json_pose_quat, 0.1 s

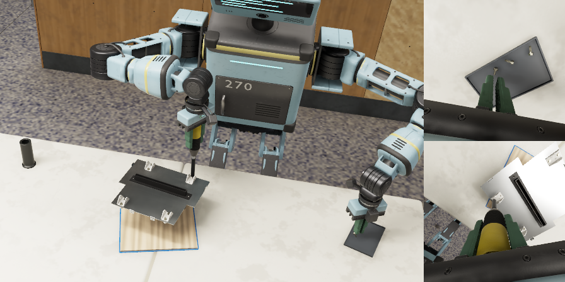R 405 -147 278, 0 0 -100, 82 -58 -1, 35. L 422 406 41, 0 0 -100, -44 90 0, 6. Base. Camera 1718 47 1291, -79 -8 -60, -16 98 7
{"right": {"position": [0.405, -0.147, 0.278], "rotation": [0.002, -0.888, -0.460, 0.001], "gripper": 0.035}, "left": {"position": [0.422, 0.406, 0.041], "rotation": [0.001, 0.224, -0.975, 0.001], "gripper": 0.006}, "base": [0.000, 0.000, 0.000]}

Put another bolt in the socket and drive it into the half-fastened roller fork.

{"right": {"position": [0.405, -0.147, 0.273], "gripper": 0.025}, "left": {"position": [0.422, 0.406, 0.029], "rotation": [0.001, 0.229, -0.973, 0.001], "gripper": 0.008}}
